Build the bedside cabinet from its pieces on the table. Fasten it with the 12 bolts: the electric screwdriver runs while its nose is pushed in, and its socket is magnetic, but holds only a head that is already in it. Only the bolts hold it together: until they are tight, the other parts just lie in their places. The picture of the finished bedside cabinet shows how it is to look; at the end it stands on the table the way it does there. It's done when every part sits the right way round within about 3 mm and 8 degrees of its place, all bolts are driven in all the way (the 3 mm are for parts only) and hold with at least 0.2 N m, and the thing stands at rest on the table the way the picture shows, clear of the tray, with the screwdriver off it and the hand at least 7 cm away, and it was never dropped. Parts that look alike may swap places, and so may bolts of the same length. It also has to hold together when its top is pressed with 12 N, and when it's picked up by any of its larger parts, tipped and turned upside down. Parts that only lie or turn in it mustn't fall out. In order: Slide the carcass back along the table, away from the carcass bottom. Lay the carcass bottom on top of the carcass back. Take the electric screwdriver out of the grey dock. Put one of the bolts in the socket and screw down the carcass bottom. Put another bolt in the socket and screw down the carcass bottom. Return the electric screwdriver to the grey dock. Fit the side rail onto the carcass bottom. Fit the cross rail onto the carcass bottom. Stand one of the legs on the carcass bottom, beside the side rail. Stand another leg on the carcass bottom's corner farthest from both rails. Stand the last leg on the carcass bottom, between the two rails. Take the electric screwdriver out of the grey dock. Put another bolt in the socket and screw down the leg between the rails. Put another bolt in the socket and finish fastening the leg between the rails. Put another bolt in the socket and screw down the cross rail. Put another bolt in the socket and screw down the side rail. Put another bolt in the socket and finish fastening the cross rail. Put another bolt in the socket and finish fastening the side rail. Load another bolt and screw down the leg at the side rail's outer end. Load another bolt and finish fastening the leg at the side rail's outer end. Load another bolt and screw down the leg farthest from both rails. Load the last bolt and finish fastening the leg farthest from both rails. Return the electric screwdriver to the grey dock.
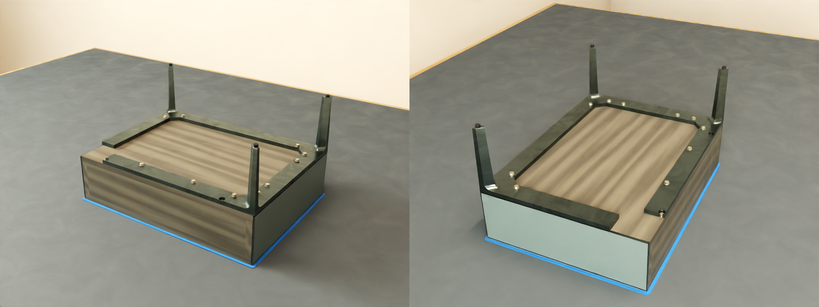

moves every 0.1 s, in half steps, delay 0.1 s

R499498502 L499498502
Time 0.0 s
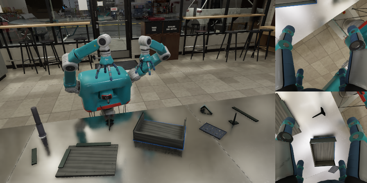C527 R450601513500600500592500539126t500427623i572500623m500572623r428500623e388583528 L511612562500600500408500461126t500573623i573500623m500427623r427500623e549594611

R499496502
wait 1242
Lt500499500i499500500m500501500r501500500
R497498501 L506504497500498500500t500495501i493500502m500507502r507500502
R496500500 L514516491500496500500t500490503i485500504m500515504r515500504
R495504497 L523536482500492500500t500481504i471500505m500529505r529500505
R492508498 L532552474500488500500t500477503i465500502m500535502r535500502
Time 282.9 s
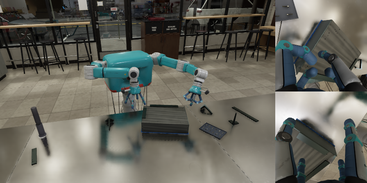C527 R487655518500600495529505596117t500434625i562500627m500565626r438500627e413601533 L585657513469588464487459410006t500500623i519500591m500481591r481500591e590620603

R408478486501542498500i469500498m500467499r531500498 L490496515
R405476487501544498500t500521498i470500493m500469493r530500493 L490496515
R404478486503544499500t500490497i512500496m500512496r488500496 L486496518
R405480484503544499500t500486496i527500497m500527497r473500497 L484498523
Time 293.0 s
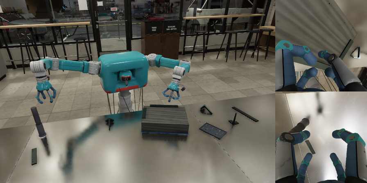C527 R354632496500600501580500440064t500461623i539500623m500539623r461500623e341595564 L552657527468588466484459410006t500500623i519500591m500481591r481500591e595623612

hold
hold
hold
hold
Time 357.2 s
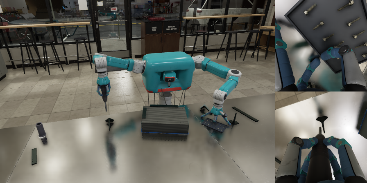C527 R440635517501600500565500424025t500482622i515500623m500520622r477500622e425596586 L635698517500600499447499416008t500510610i596500609m500488611r405500610e681634572

Rt498522487i481506489m493463471r539504469 Lt500498499
Rt498522486i481506489m493463471r539504469
Rt498522486i481506489m492463471r539504469 Lt500497499
Rt498522486i481506489m492463471r539504469 Lt500497499
Rt498522487i481506489m492463471r539504469
Rt498522487i481506489m492463471r539504469
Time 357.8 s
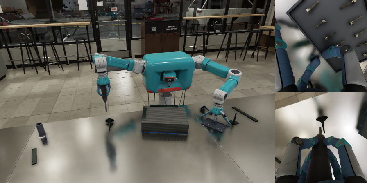C527 R440635517501600500565500424025t500482622i515500623m500520622r477500622e425596586 L635697518500600500447500415010t500511611i596500609m500488611r405500610e682633572

Rt498522487i481506489m492463471r539504469
Rt498522486i481506489m492463471r539504469
Rt498522486i481506489m492463471r539504469
Rt498522487i481506490m492463472r539504469 L503502508
Rt498522487i481506490m492463472r539504469 L503498506t500497500
Rt498522487i481506489m492463471r539504469 L504488505
Rt498522487i481506489m492463471r539504469 L503466506
Rt498522487i481506489m492463471r539504469 L502442505
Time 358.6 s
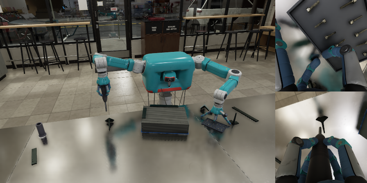C527 R440635517501600501565500424025t500482622i515500623m500520622r477500622e425596586 L635697518500600500447500415011t500512613i596500609m500488611r405500609e682633572

Rt498522487i481506490m492463472r539504469 L501426503t500499498
Rt498522487i481506490m492463472r539504469 L502424501t500502500
Rt498522487i481506490m492463472r539504469 L500426500
Rt498522487i481506489m492463471r539504469 L500430500500496500500
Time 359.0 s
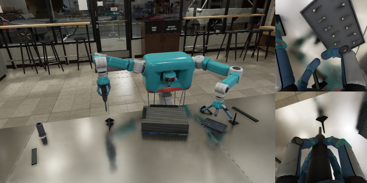C527 R440635517501600500565500424025t500482622i515500623m500520622r477500622e425596586 L635681518500600500447500415009t500510611i596500609m500488611r405500609e683624573

Rt498522487i481506489m492463471r539504469 L501436498500486500500t500501500
Rt498522487i481506490m492463472r539504469 L501444498500474500500
Rt498522487i482506490m492463472r539504469 L502458496500456500500
Rt498522487i482506490m492463472r539504469 L502470492500442500500
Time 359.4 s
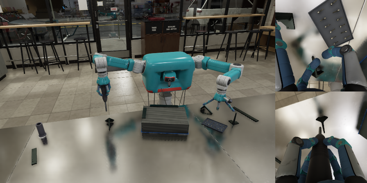C527 R440635517501600500565500424025t500482622i515500623m500520622r477500622e425596586 L635669517500600500460500408010t500512611i596500609m500488611r405500609e683619572

Rt498522487i482506489m492463471r539504469 L504480484500438500500
Rt498522487i482506490m492463472r539504469 L502490479500436500500t500499500m500501500r499500499
Rt498522487i482506490m492463472r539504469 L501496476500436500500t500497498i499500501m500504497r501500500
Rt498522487i482506490m492463472r539504469 L502500474500438500500t500499500m500501500r500500499
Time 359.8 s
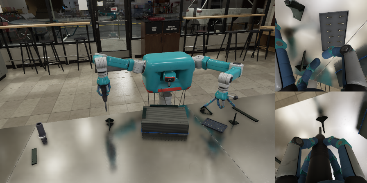C527 R440635517501600500565500424025t500482622i515500623m500520622r477500622e425596586 L636666514500600501501501400010t500512611i596500609m500488611r405500609e681618571

Rt498522487i482506490m492463472r539504469 L504502475500438500500i500500499m500500501r498500498
Rt498522487i482506490m492463472r539504469 L505504478500436500500
Rt498522487i482506490m492463472r539504469 L505506478498436499500r497500497
Rt498522487i482506490m492463472r539504469 L505506478498440499500i503500497r497500497
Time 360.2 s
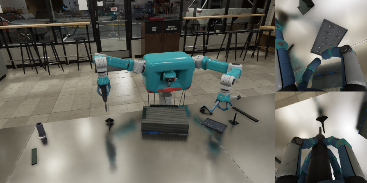C527 R440635517501600500565500424025t500482622i515500623m500520622r477500622e425596586 L637667507500600501553501415008t500510611i594500611m500489611r406500611e677619567

Rt498522487i482506490m492463472r539504469 L504504479500444500500i503500497r497500497
Rt498522487i482506490m492463472r539504469 L505502482500452500500
Rt498522487i482506490m492463472r539504469 L502500488500466500500
Rt498522487i482506490m492463472r539504469 L502498492500480500500
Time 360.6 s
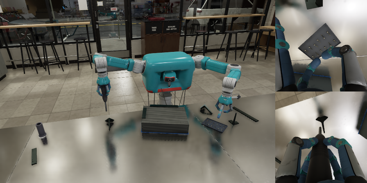C527 R440635517501600500565500424025t500482622i515500623m500520622r477500622e425596586 L638669503500600501582501442008t500510611i593500611m500489611r407500611e674619565

Rt498522487i482506490m491463472r539504469
Rt498522487i482506490m491463472r539504469 L501496503498498499500
Rt498522487i482506490m491463472r539504469
Rt498522487i482506490m491463472r539504469
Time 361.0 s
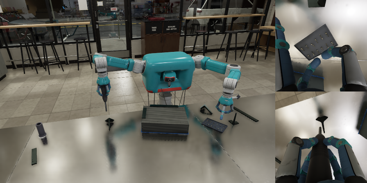C527 R440635517501600500565500424025t500482622i515500623m500520622r477500622e425596586 L638669502500600500585500447008t500510611i593500611m500489611r407500611e674619565

Rt498522487i482506490m491463472r539504469
Rt498522487i482506490m491463472r539504469
Rt498522487i482506490m491463472r539504469
Rt498522487i482506490m491463472r539504469
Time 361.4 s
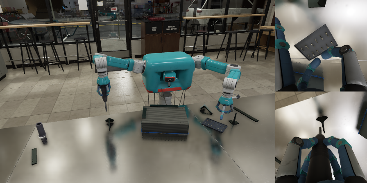C527 R440635517501600500565500424025t500482622i515500623m500520622r477500622e425596586 L638669502500600500585500447008t500510611i593500611m500489611r407500611e674619565

Rt498522487i482506490m491463472r539504469
Rt498522487i483506490m491463472r539504469
Rt498522487i483506491m491463472r539504469
Rt498522487i483506490m491463472r539504469
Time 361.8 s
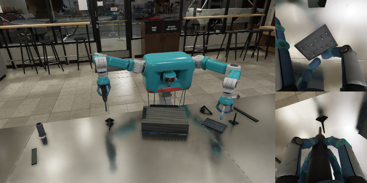C527 R440635517501600500565500424025t500482622i515500623m500520622r477500622e425596586 L638669502500600500585500447008t500510611i593500611m500489611r407500611e674619565

Rt498522487i483506490m491463472r539504469
Rt498522487i483506490m491463472r539504469
Rt498522487i483506491m491463472r539504469
Rt498522487i483506491m491463472r539504469
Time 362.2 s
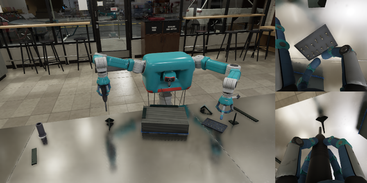C527 R440635517501600500565500424025t500482622i515500623m500520622r477500622e425596586 L638669502500600500585500447008t500510611i593500611m500489611r407500611e674619565

Rt498522487i483506491m491463472r539504469
Rt498522487i483506491m491463472r539504469
Rt498522487i483506491m491463472r539504469
Rt498522487i483506491m491463472r539504469
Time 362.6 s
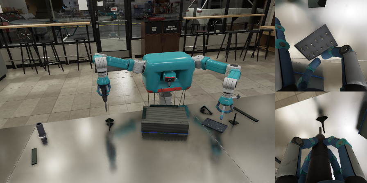C527 R440635517501600500565500424025t500482622i515500623m500520622r477500622e425596586 L638669502500600500585500447008t500510611i593500611m500489611r407500611e674619565

Rt498522487i483506491m491463472r539504469
Rt498522487i483506491m491463472r539504469
Rt498522487i483506491m491463472r539504469
Rt498522487i483506491m491463472r539504469
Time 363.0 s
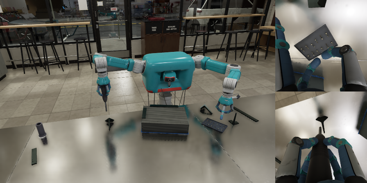C527 R440635517501600500565500424025t500482622i515500623m500520622r477500622e425596586 L638669502500600500585500447008t500510611i593500611m500489611r407500611e674619565

Rt498522487i483506491m491463472r539504469
Rt498522487i483506491m491463472r539504469
Rt498522487i483506491m491463472r539504469
Rt498522487i483506491m491463472r539504469
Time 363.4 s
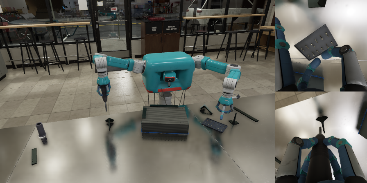C527 R440635517501600500565500424025t500482622i515500623m500520622r477500622e425596586 L638669502500600500585500447008t500510611i593500611m500489611r407500611e674619565

Rt498522487i483506491m491463472r539504469
Rt498522487i483506491m491463472r539504469
Rt498522487i483506491m491463472r539504469
Rt498522487i483506491m491463472r539504469
Rt498522487i483506491m491463472r539504469
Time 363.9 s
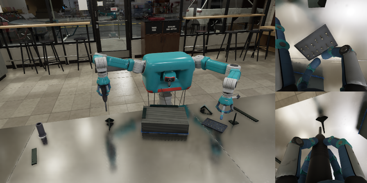C527 R440635517501600500565500424025t500482622i515500623m500520622r477500622e425596586 L638669502500600500585500447008t500510611i593500611m500489611r407500611e674619565

Rt498522487i483506491m491463472r539504469
Rt498522487i483506491m491463472r539504469
Rt498522487i483506491m491463472r539504469
Rt498522487i483506491m491463472r539504469
Rt498522487i483506491m491463472r539504469
Rt498522487i483506491m491463472r539504469
Rt498522487i483506491m491463472r539504469
Rt498522487i483506491m491463472r539504469
